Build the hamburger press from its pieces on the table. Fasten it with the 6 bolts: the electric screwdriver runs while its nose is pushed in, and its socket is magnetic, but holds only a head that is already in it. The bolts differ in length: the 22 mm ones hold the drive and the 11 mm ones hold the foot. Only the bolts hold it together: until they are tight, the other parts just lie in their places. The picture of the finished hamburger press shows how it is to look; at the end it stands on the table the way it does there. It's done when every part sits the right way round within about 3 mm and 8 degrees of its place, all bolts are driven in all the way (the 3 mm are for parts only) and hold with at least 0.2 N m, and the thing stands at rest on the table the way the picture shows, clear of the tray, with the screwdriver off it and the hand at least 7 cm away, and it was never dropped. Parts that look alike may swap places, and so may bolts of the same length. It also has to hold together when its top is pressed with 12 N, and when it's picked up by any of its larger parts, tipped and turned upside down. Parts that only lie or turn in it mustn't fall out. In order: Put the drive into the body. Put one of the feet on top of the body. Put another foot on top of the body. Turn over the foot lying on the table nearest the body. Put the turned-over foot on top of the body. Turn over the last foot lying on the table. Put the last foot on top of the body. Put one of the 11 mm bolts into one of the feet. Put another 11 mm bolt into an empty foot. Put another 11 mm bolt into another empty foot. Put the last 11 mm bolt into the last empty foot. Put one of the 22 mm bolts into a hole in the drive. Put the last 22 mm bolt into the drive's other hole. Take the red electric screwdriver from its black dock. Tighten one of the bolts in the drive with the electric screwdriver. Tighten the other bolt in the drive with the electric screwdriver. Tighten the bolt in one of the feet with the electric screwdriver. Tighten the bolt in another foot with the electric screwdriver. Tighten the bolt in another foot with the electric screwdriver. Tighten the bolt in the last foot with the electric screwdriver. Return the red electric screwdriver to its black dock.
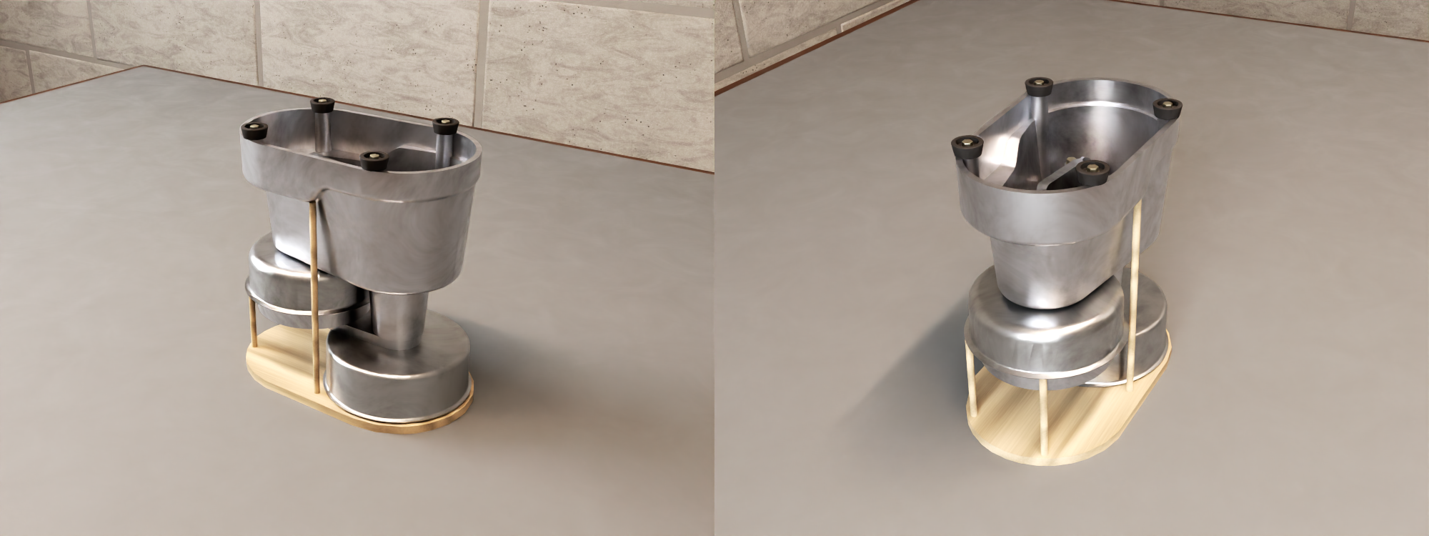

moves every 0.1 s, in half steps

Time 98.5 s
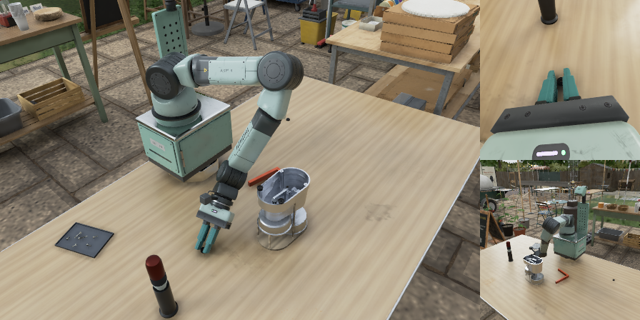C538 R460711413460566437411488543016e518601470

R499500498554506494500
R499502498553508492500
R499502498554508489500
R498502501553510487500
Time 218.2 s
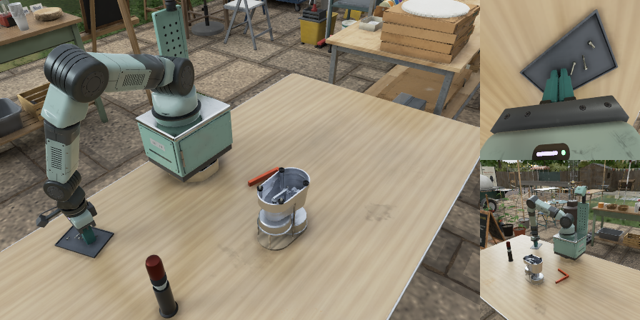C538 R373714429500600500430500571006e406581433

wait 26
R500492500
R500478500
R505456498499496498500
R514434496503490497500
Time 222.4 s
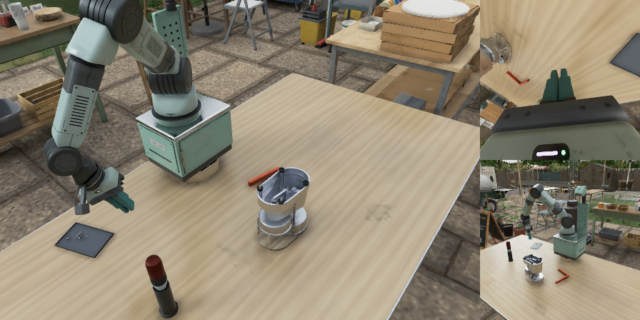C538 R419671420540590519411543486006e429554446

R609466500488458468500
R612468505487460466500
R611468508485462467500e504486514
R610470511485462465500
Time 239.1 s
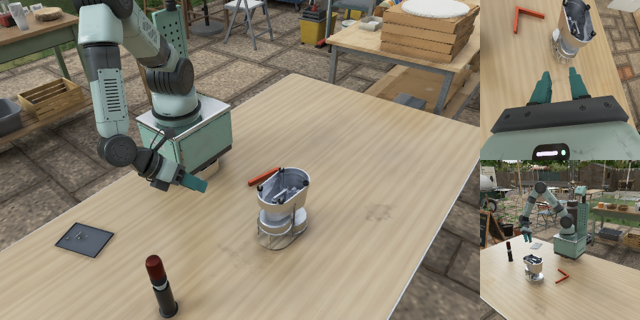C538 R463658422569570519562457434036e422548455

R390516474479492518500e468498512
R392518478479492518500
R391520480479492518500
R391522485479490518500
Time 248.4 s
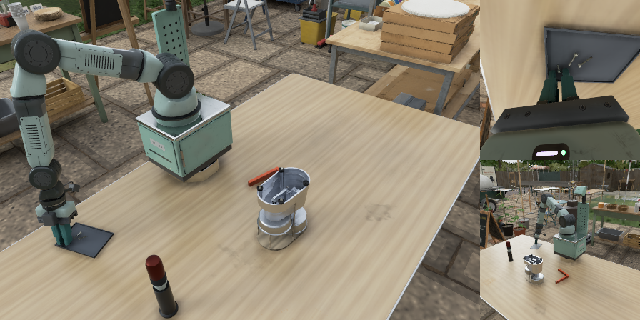C538 R354713427498597476600500493007e368580467

hold
hold
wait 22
R502496499
R502484499
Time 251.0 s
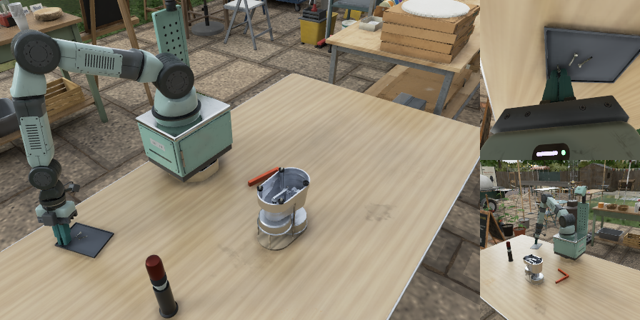C538 R354713427498597476600500493006e368580467

R504464498
R509440496
R524422490
R540414482
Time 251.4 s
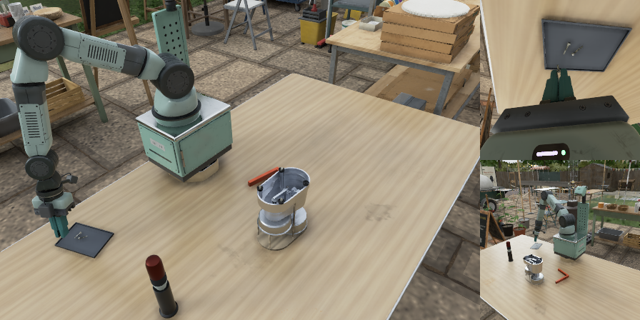C538 R357702426498597476600500493006e374570467

R559416476
R571426473
R581434471
R586440471
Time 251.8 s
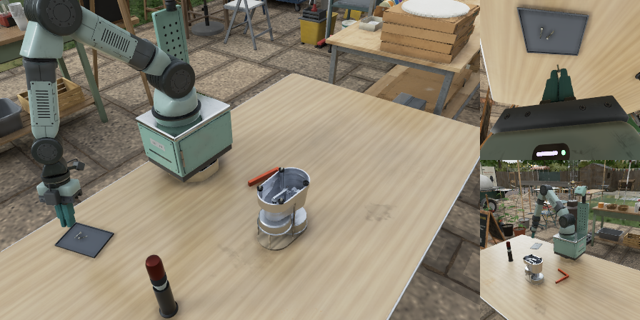C538 R371686420498597476600500493006e390555465

R592444470
R593452472
R597456473
R596460475498500501500
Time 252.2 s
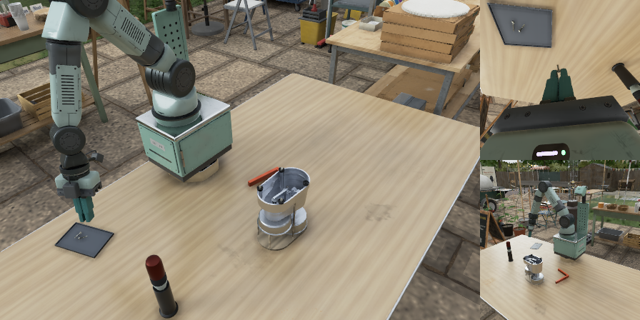C538 R390675414498597476600500492006e409546463

R601460477496500502500
R603464481493502503500
R602468484487504506500
R603470485483504505500
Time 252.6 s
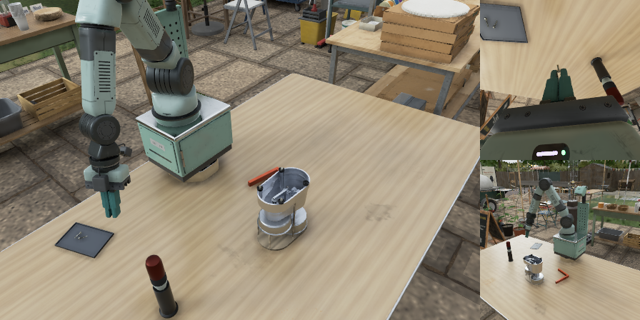C538 R411667410495595470600502491006e427540466

R603470490481506506500
R602472492477506508500
R608474496475506509500
R607476499475506509500e578492529
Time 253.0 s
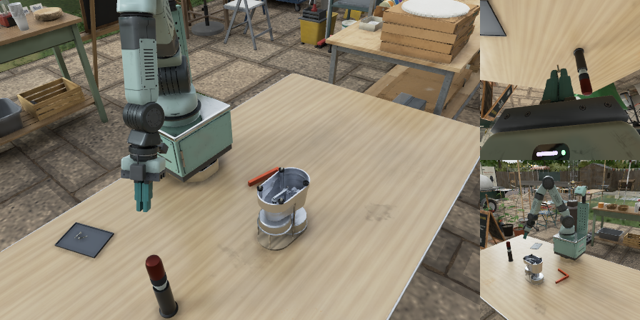C538 R433661408488589456599506486006e444537471

R609478500477506508500
R608482503477506508500
R608482507475504507500
R605482511475504507500
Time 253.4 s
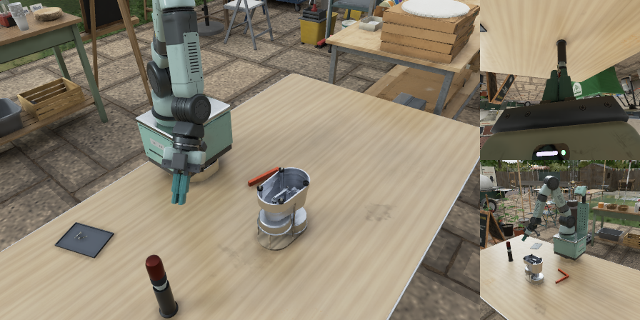C538 R455657409481579442598509480006e459537477

R605484515475506507500
R607486519475506507500
R606488521475506507500
R604490524475506507500
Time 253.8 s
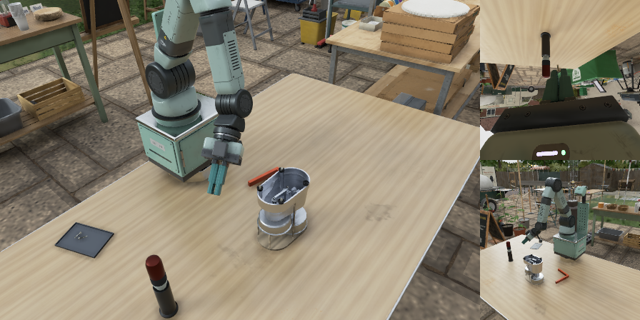C538 R477654412475566430596510474006e473540480

R604492524473504508500
R601492526471504508500
R603494531471506508500
R600496533471506508500
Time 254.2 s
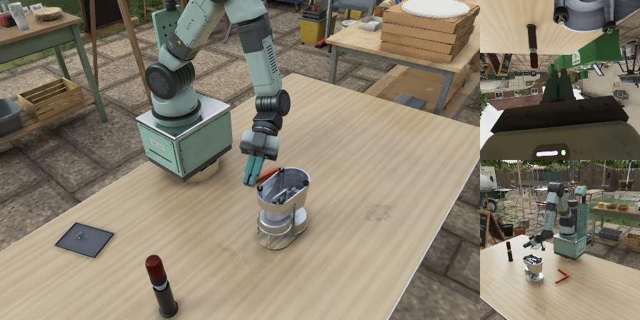C538 R499652418468549419594509469006e490549484

R602500538466506508500
R598504540463504510500
R597508541459504511500
R593514542455506511500
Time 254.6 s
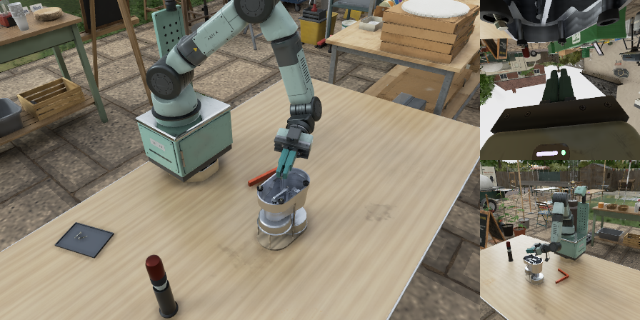C538 R520653426462525411593507463006e509565491

R581520541454506509500
R565528535460504509500
R544532525473500508500
R520530511486500504500
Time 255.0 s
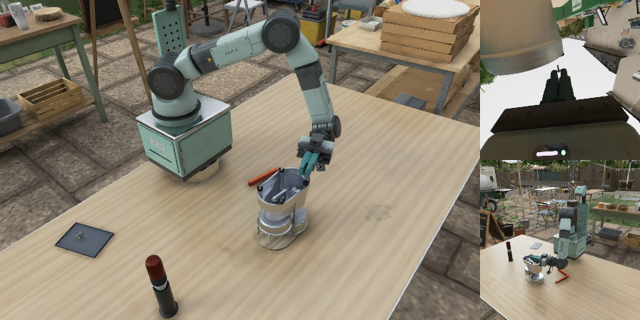C538 R534658434458497409591502458006e523587498

R508522503
hold
hold
hold
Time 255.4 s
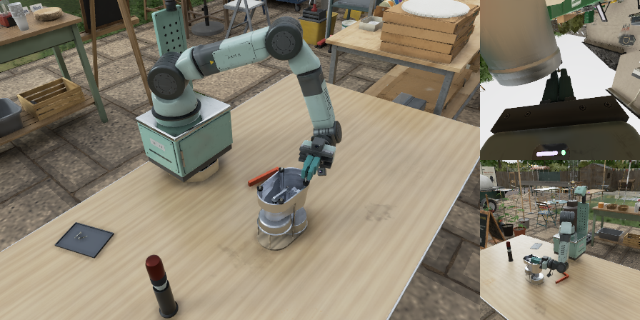C538 R535661434458495409591502458006e525591499

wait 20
R500502500
R500504500
R502504499
R502504499
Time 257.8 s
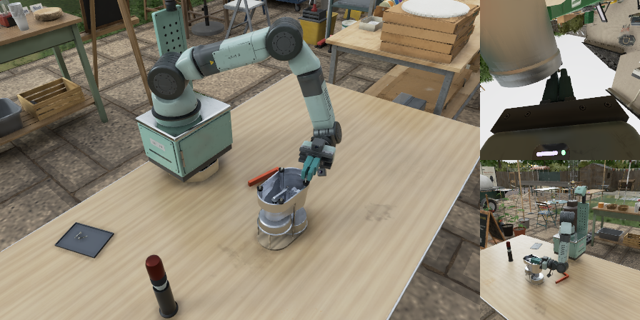C538 R535661434458495409591502458006e525591499

R500504500
hold
R500502500
R500502500
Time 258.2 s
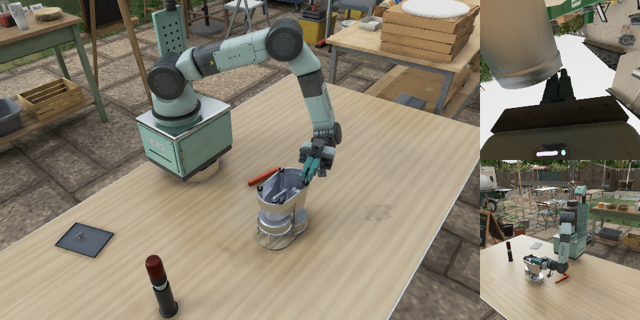C538 R535662434458495409591502458006e525592499

R500502500
R500502500
R500504500
hold
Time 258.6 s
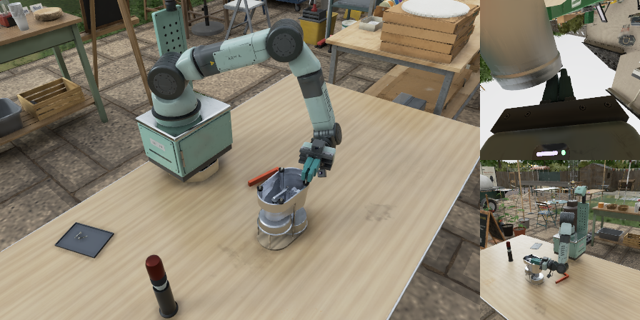C538 R535662434458495409591502458006e525592499

hold
hold
hold
hold
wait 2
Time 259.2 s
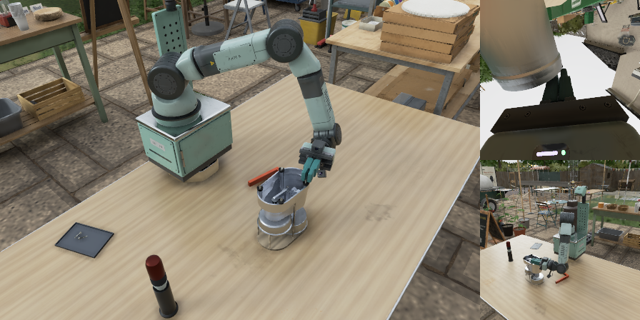C538 R535663434458495409591502458006e525592499

hold
hold
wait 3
R500502500
R499504498
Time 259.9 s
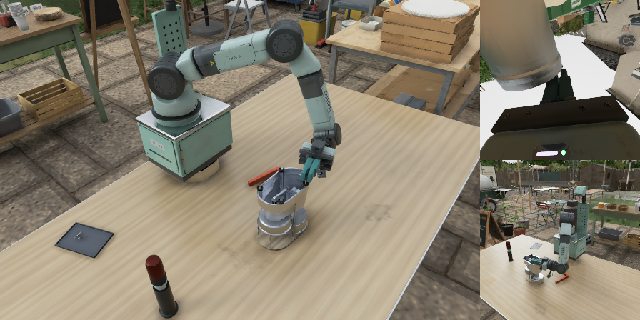C538 R535663434458495409591502458006e525593499

R499504498
R500504500498500501514
R500502500498500501505
R500502500500500500500
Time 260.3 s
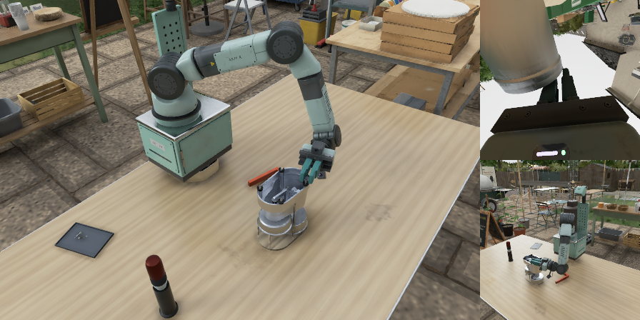C538 R535664434458494409591502458020e525594499

hold
hold
hold
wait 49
R500494500
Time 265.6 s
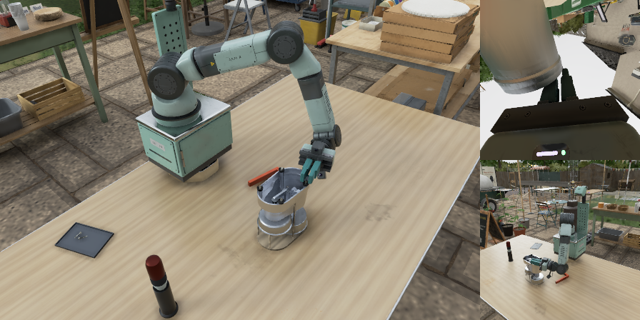C538 R535664434458495409591502458011e525594499

R499484498502500499500
R490474493507500495525
R474468485518500486500
R455468478529502476500
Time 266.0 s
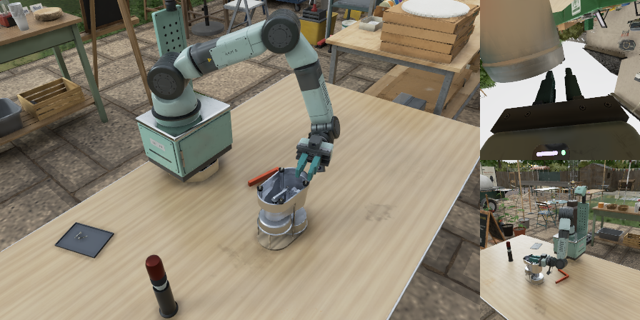C538 R531658432458506409591499458030e522585497

R441474469539502470500
R431484467545502467500
R424488466546504465500
R416492467546504465500
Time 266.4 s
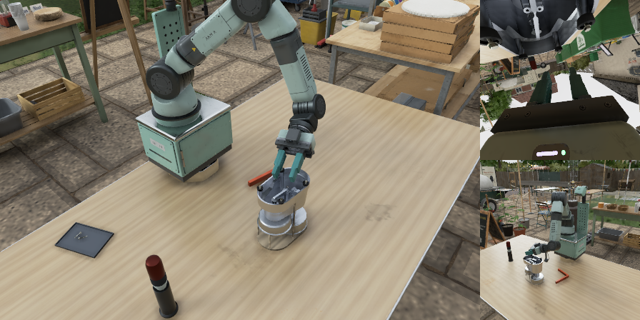C538 R518655426462538416589492456036e505561488

R409496466543502468500
R402498467540500472500
R399502470535500476500
R397504473532502477500
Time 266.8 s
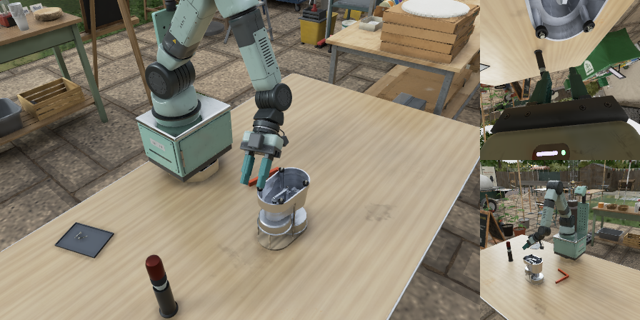C538 R495655418474570433586486451036e481544482

R397506475529502481500
R396506478525500482500
R391508480524500485500
R392510484520502487500
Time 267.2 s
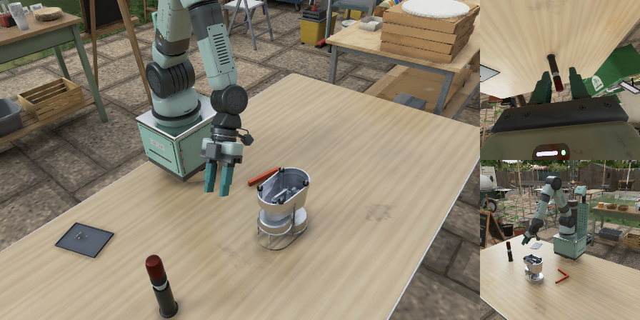C538 R473656414483583447584484448036e464537480

R394512488517502488500
R391514491516500491500
R390516494515500494500
R391516496513500494500
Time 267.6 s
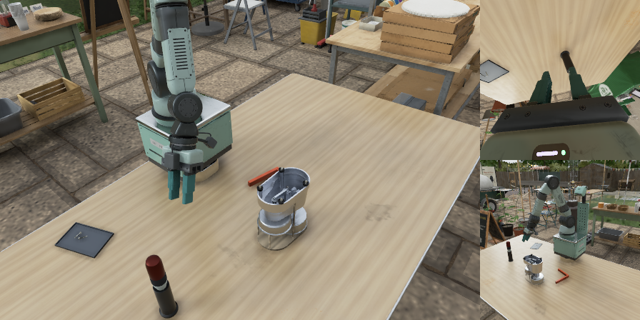C538 R450659412489589457583485446036e454536477

R389518501511502495500
R393518506509502496500
R402520506507500497500
R406520509506500499500
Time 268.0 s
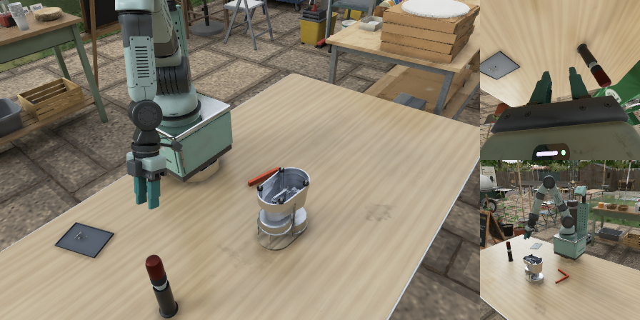C538 R431663413491592462582486445036e439536472

R398524512
R395526515503502503500
R389530521502502504500
R390532522499502507500e402524500
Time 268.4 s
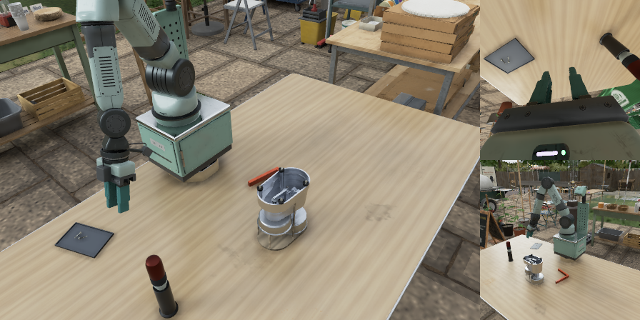C538 R407669417489593465582488444036e420539470

R391536526497502508500
R395540529493502510500
R401544533490502513500
R401548537488502516500
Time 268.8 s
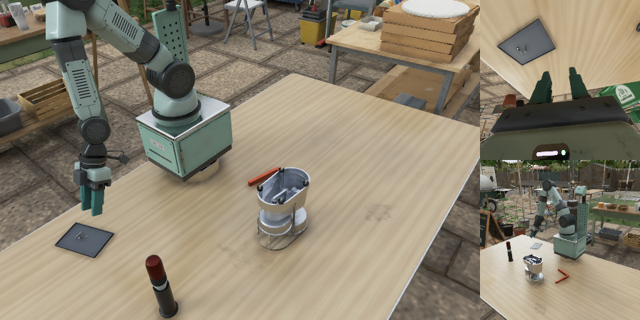C538 R388677422483590461582492444036e397547473

R407552537485502520500
R408560538482504523500
R419568535478504525500
R429576533477504523500
